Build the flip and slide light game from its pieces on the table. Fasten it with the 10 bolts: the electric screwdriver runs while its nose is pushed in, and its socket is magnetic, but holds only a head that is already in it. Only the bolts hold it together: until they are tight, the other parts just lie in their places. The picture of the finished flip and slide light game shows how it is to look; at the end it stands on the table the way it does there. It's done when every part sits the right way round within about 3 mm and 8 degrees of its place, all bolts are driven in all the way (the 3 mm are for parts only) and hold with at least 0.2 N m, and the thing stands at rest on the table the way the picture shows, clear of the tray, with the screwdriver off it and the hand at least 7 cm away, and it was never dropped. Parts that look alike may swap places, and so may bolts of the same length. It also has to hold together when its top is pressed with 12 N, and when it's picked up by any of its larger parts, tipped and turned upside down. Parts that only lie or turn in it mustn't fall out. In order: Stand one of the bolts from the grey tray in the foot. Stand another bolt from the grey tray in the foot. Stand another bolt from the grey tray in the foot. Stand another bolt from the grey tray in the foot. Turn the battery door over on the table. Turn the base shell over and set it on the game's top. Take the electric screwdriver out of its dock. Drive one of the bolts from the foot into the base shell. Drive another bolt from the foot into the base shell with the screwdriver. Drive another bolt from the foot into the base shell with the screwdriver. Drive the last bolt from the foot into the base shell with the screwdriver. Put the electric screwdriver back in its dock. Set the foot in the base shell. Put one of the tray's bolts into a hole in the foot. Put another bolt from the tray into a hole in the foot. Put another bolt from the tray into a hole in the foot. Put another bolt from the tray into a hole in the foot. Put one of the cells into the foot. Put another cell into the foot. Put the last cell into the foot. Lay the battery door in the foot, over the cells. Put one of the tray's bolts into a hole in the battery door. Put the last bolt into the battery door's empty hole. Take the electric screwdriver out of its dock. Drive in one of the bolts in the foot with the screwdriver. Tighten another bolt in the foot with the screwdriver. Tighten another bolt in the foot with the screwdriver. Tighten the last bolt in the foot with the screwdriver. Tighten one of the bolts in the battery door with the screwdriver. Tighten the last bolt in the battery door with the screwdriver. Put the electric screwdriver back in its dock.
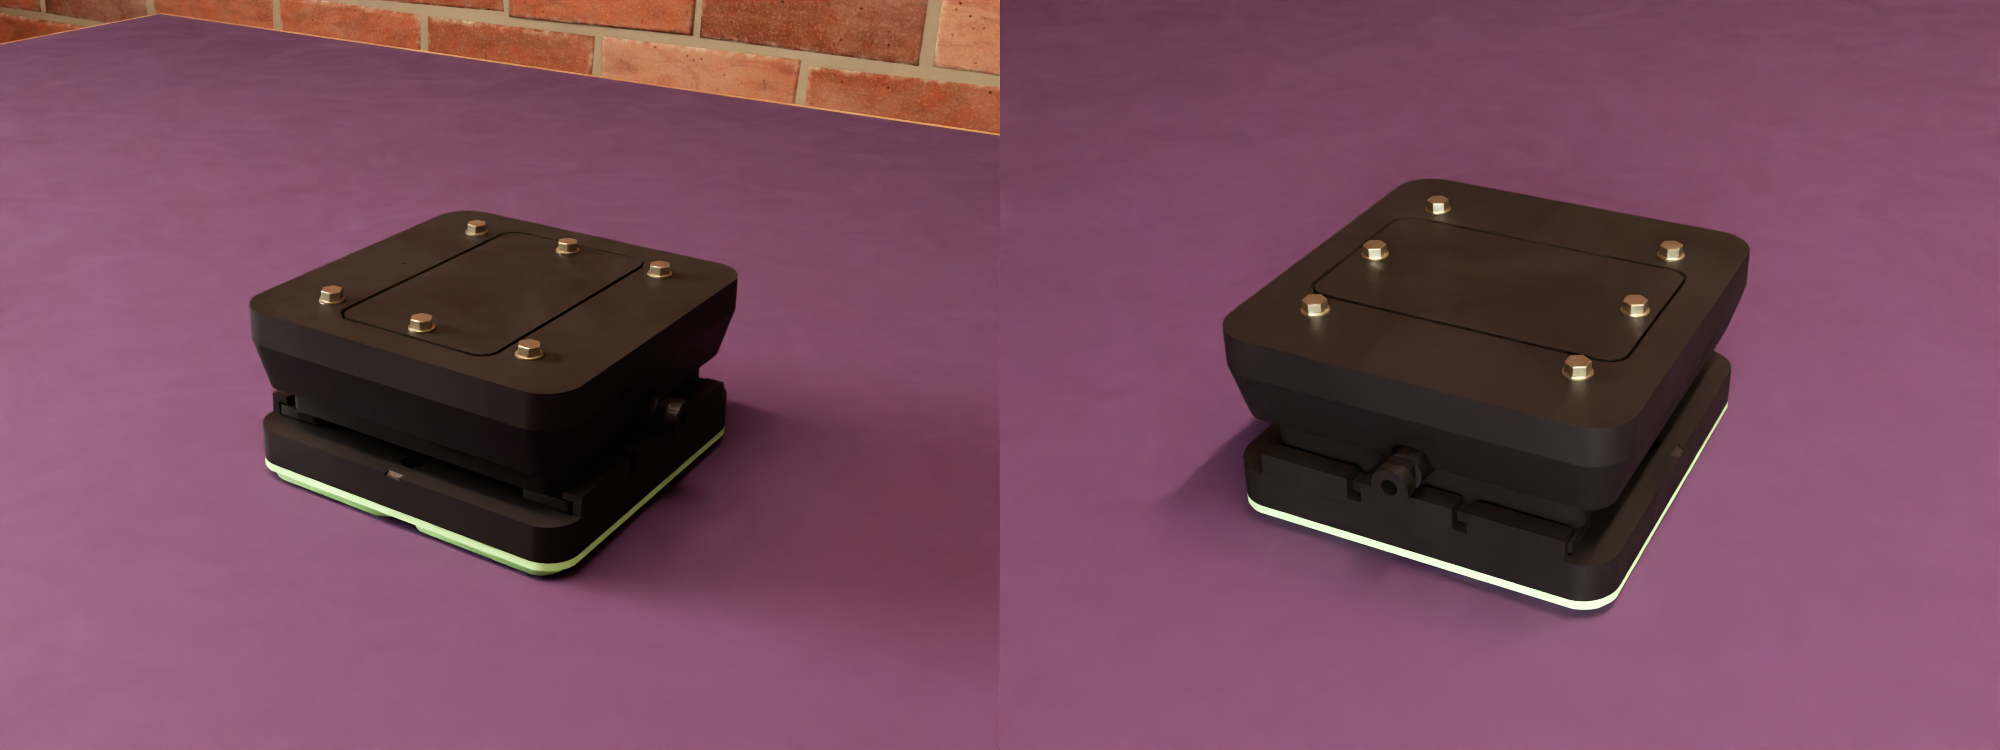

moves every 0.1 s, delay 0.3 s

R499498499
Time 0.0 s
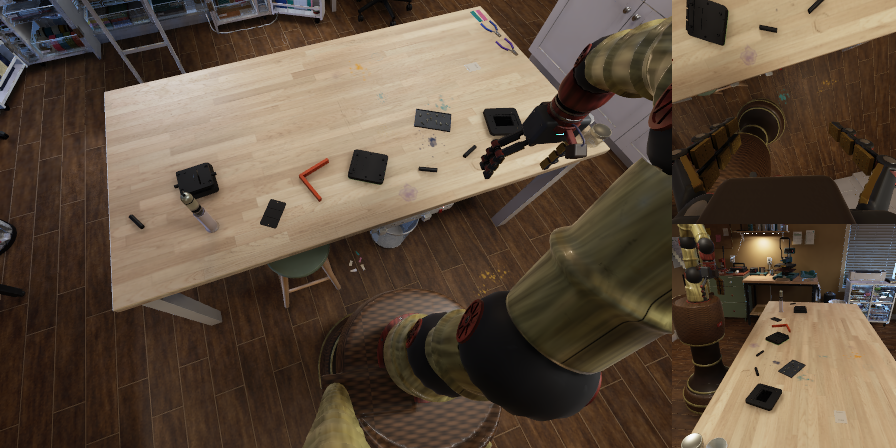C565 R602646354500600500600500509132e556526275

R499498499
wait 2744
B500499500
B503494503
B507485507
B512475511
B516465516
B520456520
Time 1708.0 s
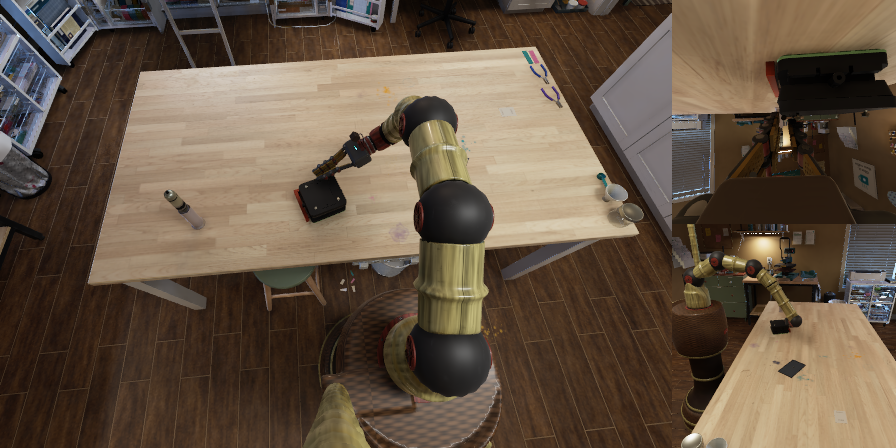C565 R483719399414537464539500408013e543612355

R501499499
R500500499
hold
R500499498
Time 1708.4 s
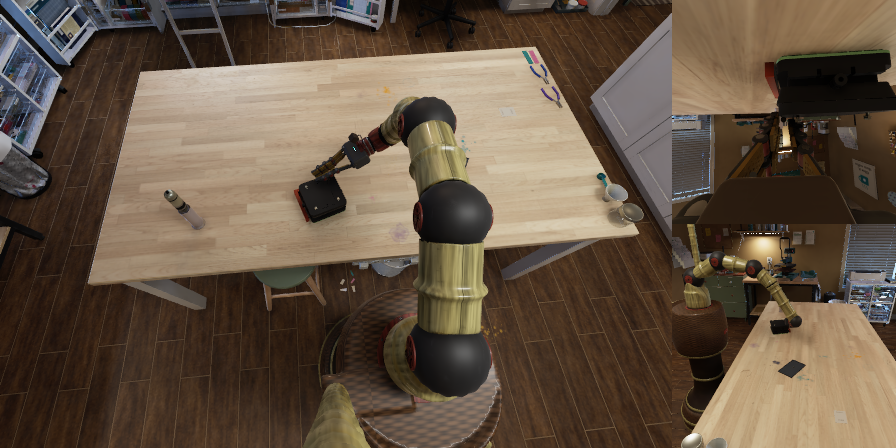C565 R483719398414537464539500408013e543613355

R500499498
hold
R500499499
R500499499
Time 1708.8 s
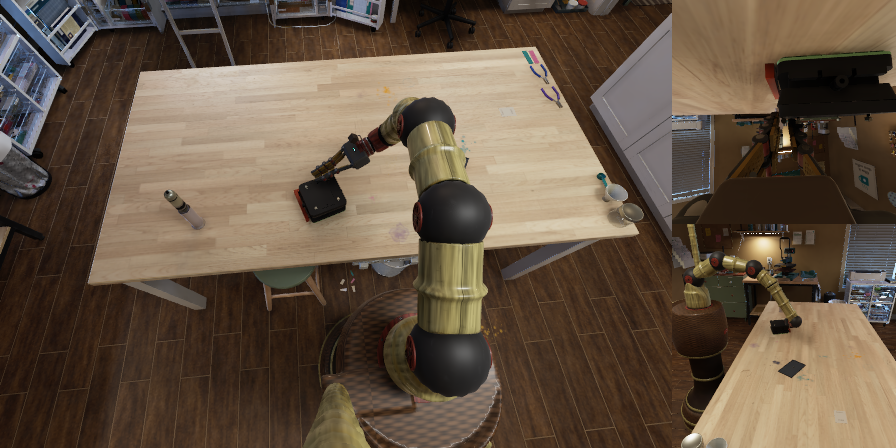C565 R482720398414537464539500408013e543613355

R499500499
R501498499
R501498499
hold
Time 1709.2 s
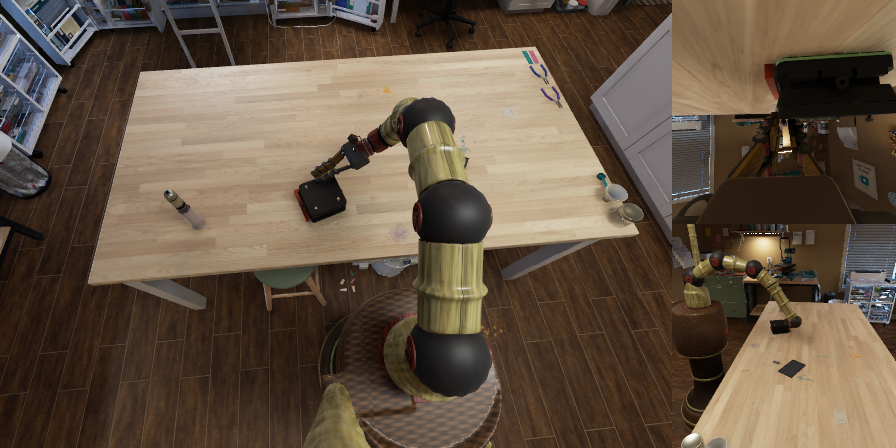C565 R482720398414537464539500408013e543613355

hold
hold
hold
hold
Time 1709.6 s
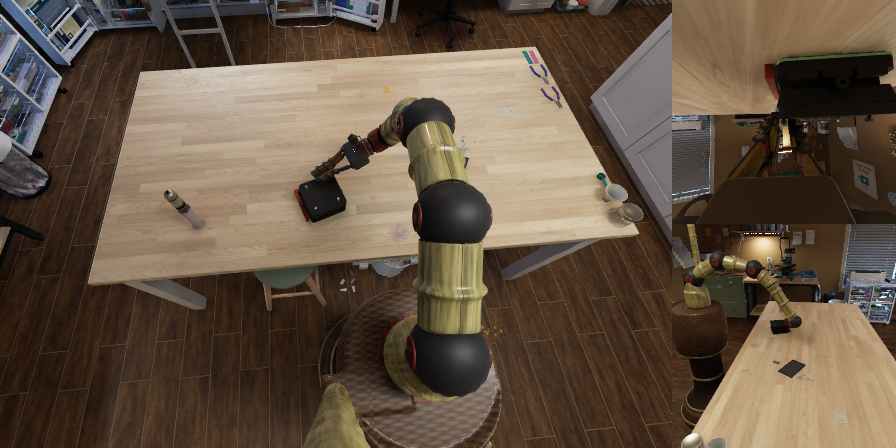C565 R482720398414537464539500408013e543613355

hold
R501497499500500500493
hold
hold
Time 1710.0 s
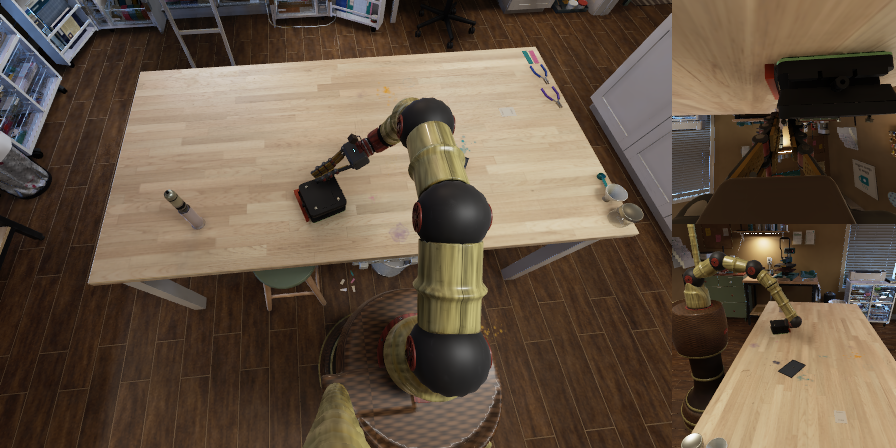C565 R482720398414537464539500408013e543613355

hold
hold
hold
hold
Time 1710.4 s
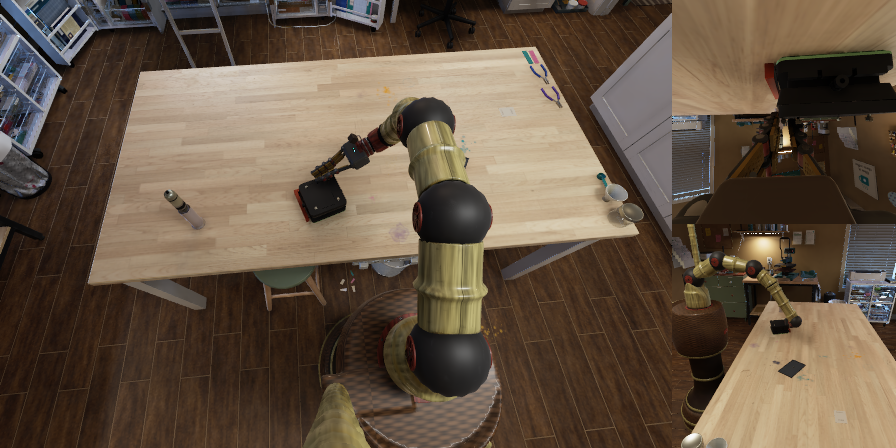C565 R482720398414537464539499408013e543613355

hold
R501498499500500500497
R501498499500500500497
R501498499500500500497
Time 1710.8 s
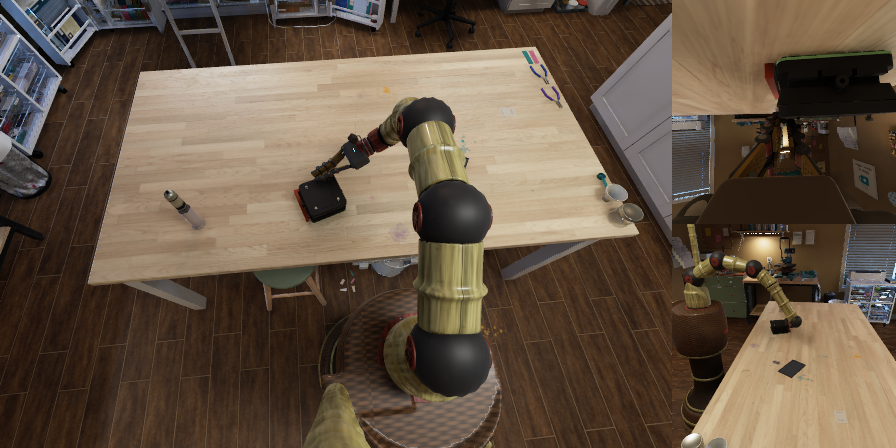C565 R482720398414537464539500408008e543613355

hold
hold
hold
hold
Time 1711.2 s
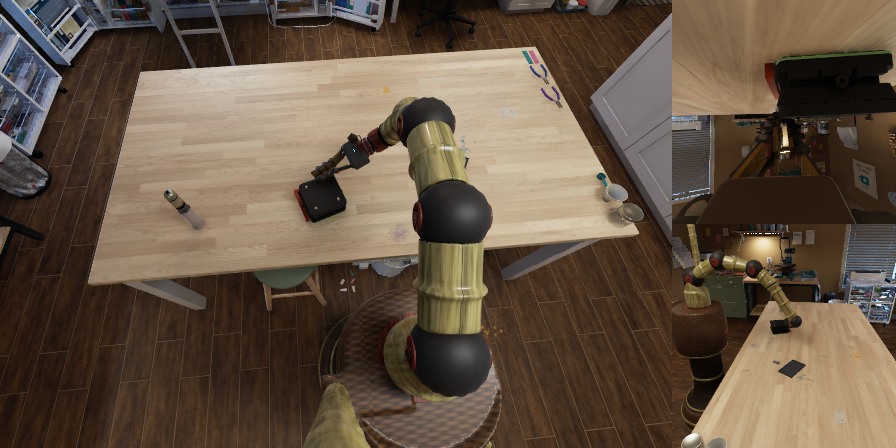C565 R482720398415537464539499408008e543613355

hold
hold
hold
hold
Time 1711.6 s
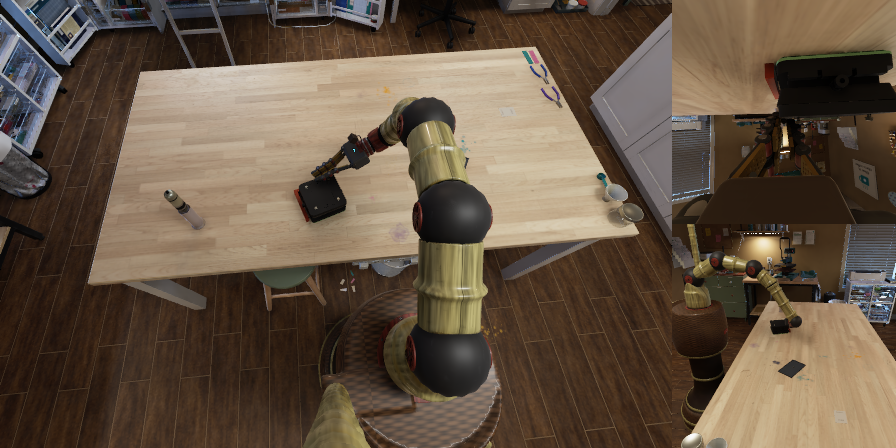C565 R482720398415537464539499408008e543613355

hold
hold
hold
hold
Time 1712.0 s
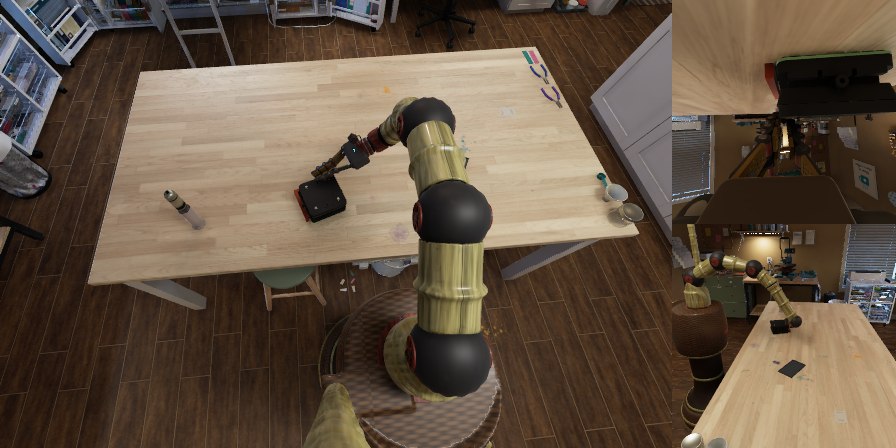C565 R482720398415537464539499408008e543613355

hold
hold
hold
hold
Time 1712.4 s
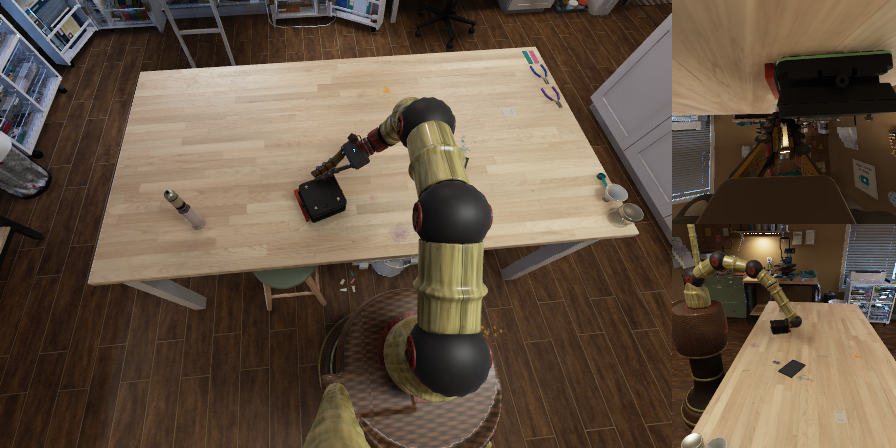C565 R482720398415537464539499408008e543613355

hold
hold
hold
hold
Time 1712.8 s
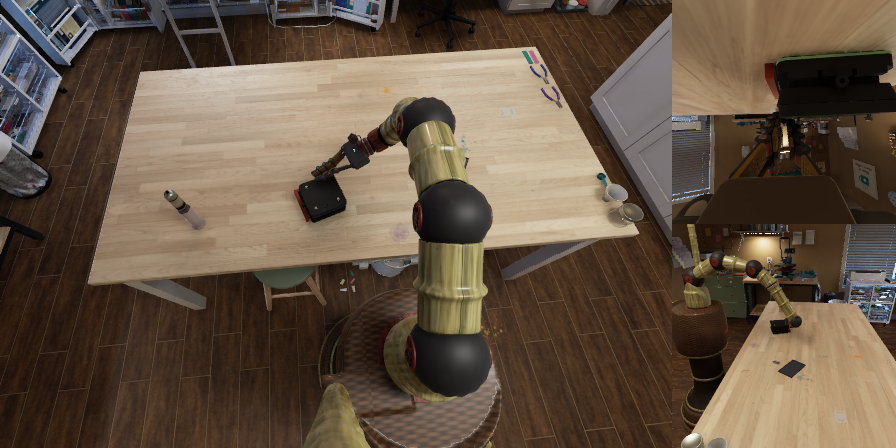C565 R482720398415537464539499408008e543613355

hold
hold
hold
hold
hold
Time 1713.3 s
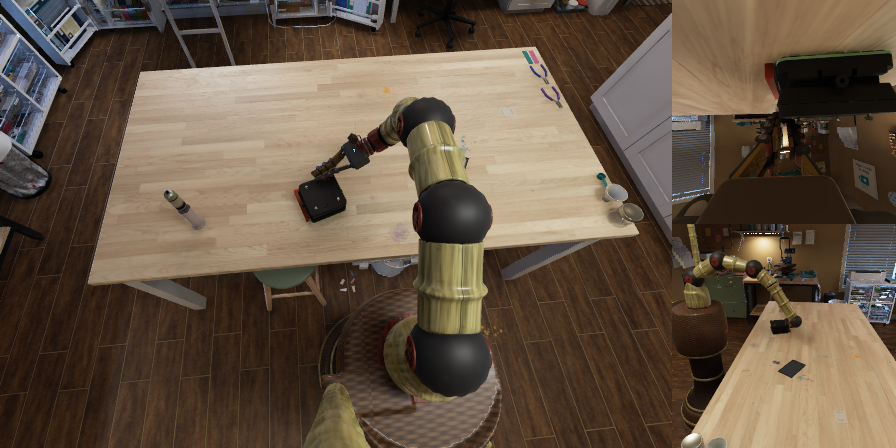C565 R482720398415537464539499408008e543613355

hold
hold
hold
hold
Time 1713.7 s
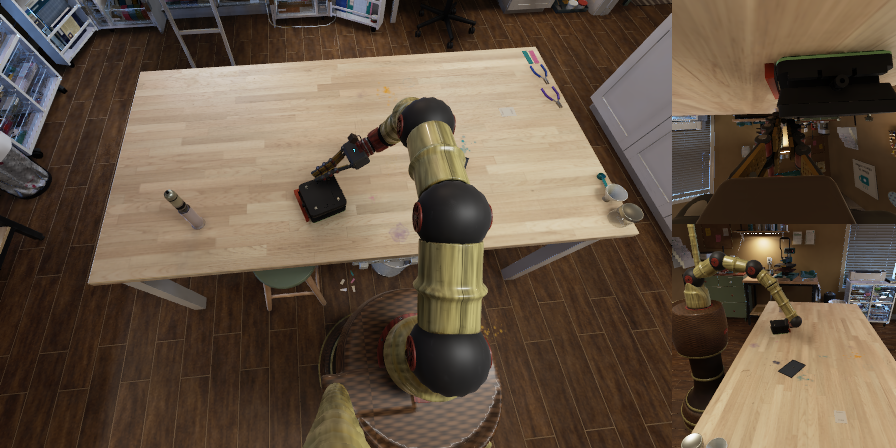C565 R482720398415537464539499408008e543613355

hold
hold
hold
R501498499
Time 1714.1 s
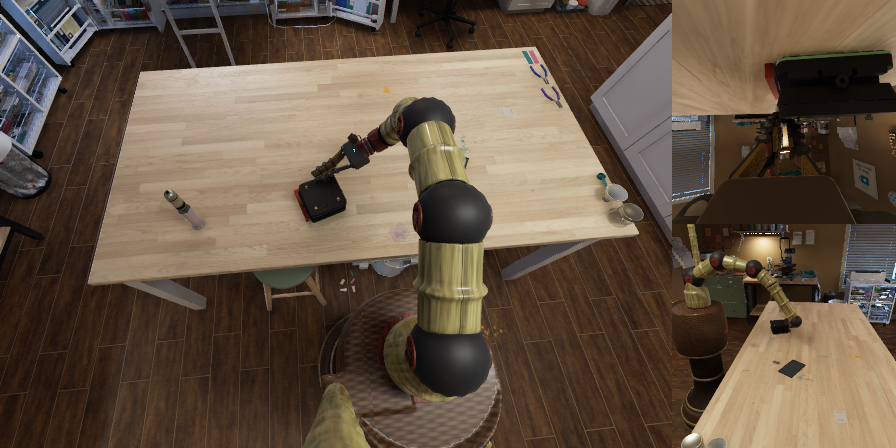C565 R482720398415537464539499408008e543613355

R501494499
R501488499501500500500
R502484495503500495500
R504483491505500490500
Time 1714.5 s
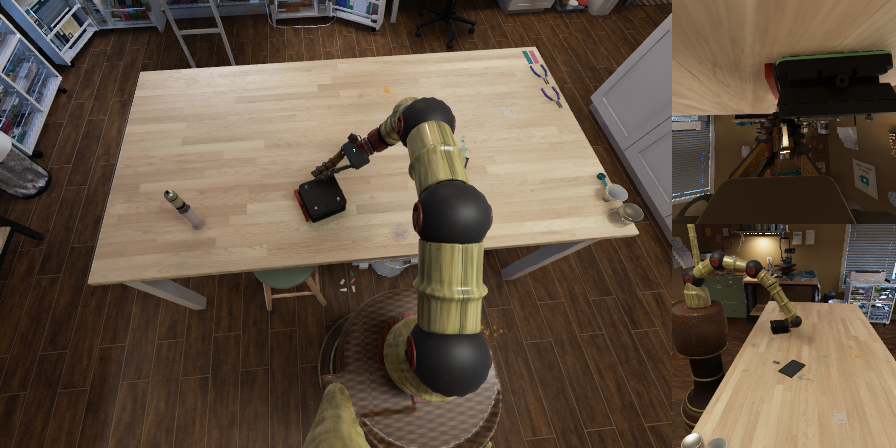C565 R482720398415537464539499408008e543613355

R505484485506500484500
R505487482508500480500
R504490481509500478500
R504493481509500478500
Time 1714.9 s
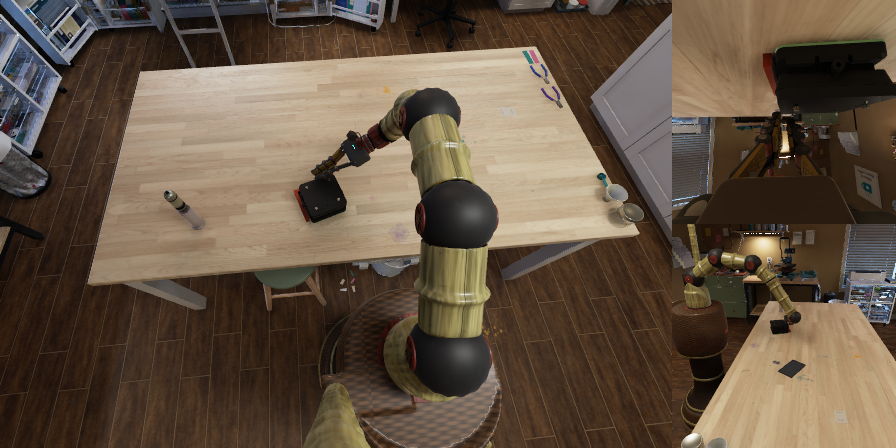C565 R483714396418546466538500408008e541598350

R504495482509500478500
R504496482509499478500
R504496482509499477500
R504496481509499477500
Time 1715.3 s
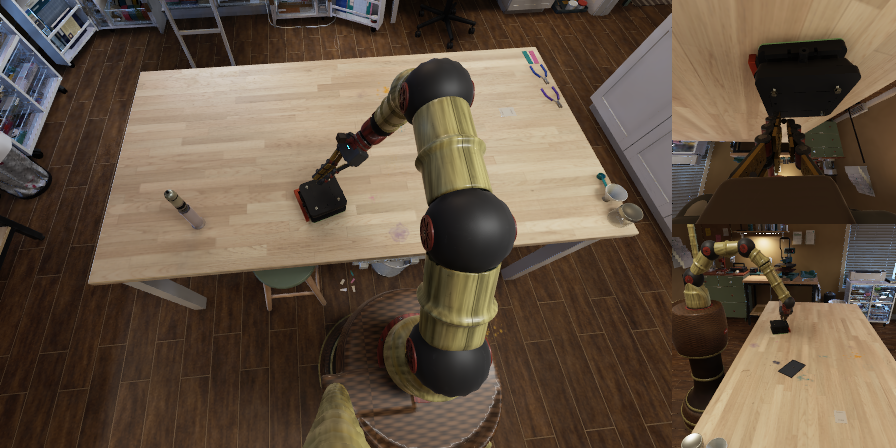C565 R484712390433569473537500407008e537581342

R504497480509500477500
R504497480509500478500
R503498481509500478500
R503500482509500478500
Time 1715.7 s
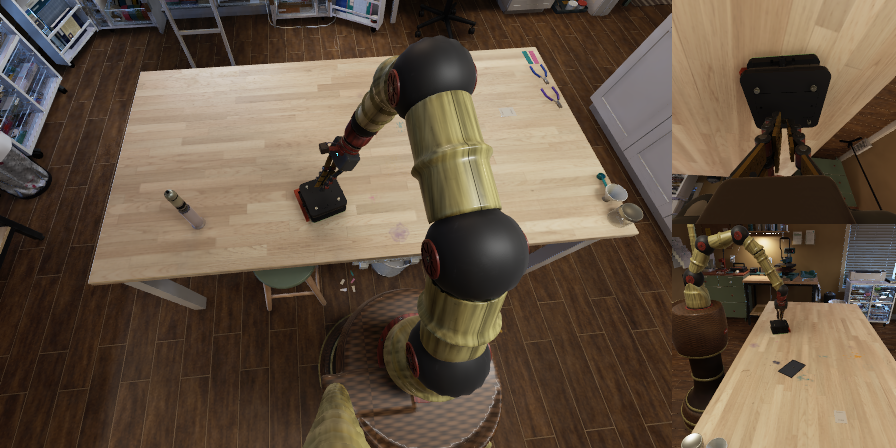C565 R486711382462591485538501407008e526563327

R502503484509500479500
R502505485508500482500
R501505491505500488500
R501504496502500494500
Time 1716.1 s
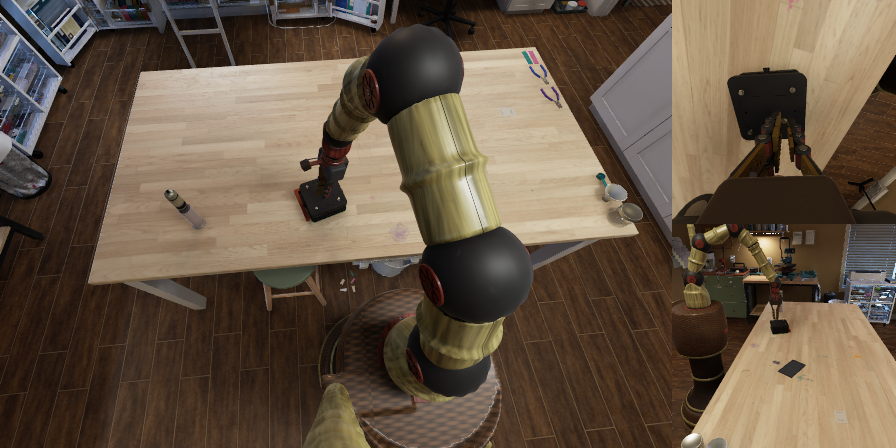C565 R488711376487599496538501407008e519557320

R502503500
R501503499
R501502498
R501501498
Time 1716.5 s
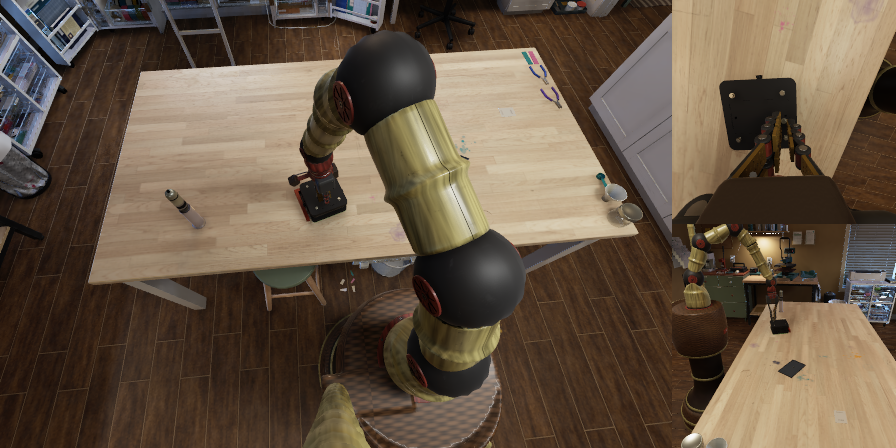C565 R489714372506600504538501407008e512557318

hold
hold
R501499499
hold
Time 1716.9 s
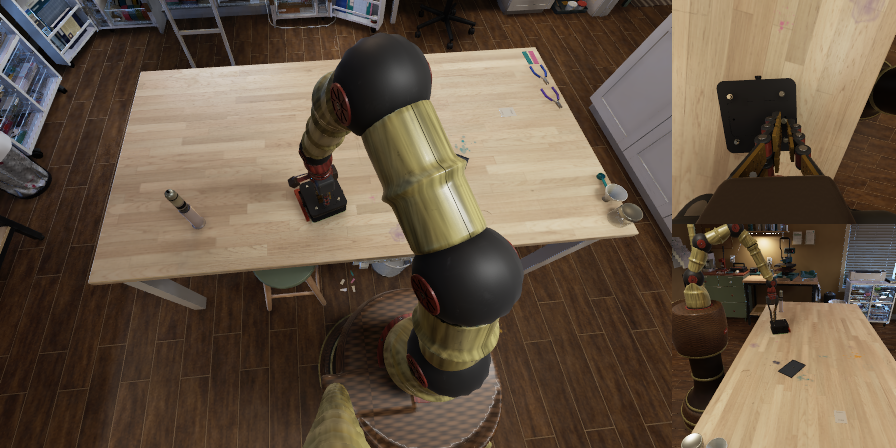C565 R488715372506600504538501408008e511557318

hold
hold
hold
hold
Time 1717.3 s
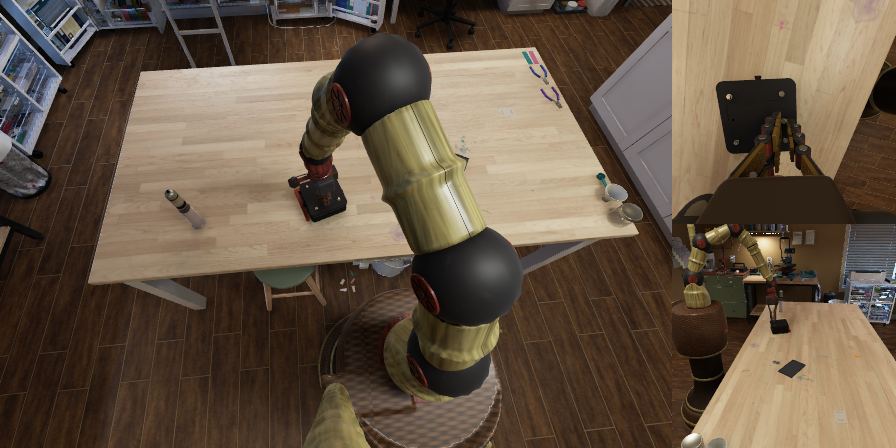C565 R488715372506600504538501407008e511557318

hold
hold
hold
hold
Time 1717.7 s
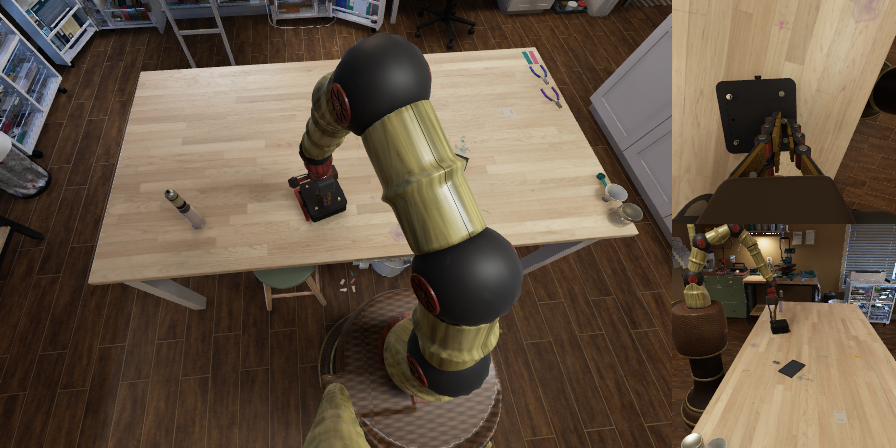C565 R488715372506600504538501407008e511557318

hold
hold
hold
hold
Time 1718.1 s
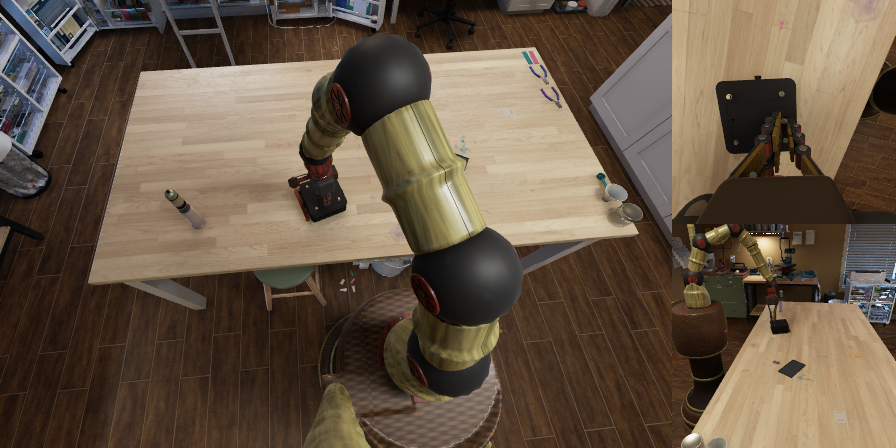C565 R488715372506600504538501407008e511557318

hold
hold
hold
hold
